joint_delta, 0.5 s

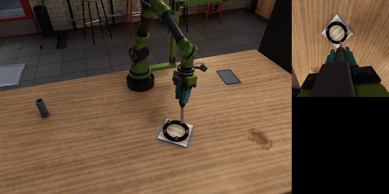R joints -32 13 -17 105 -20 68 69, 389 96 176, 10 -7 -99, -94 -32 -7, 34. Camera 1023 -227 782, -74 19 -65, 26 96 -2

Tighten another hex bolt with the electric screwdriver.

R501505501506506488504466
